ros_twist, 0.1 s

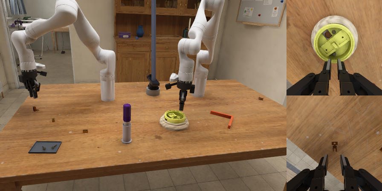R 184 -752 108, 0 0 -100, 68 74 0, 28. L 442 42 114, 0 0 -100, -91 42 0, 13. Camera 1357 -371 578, -90 20 -39, 20 98 4

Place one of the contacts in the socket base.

right_twist: {linear: {x: 0.000, y: 0.000, z: 0.000}, angular: {x: 0.00, y: 0.00, z: 0.00}}
right_gripper: {position: 0.028}
left_twist: {linear: {x: -0.001, y: -0.003, z: 0.020}, angular: {x: 0.00, y: 0.00, z: 0.00}}
left_gripper: {position: 0.013}
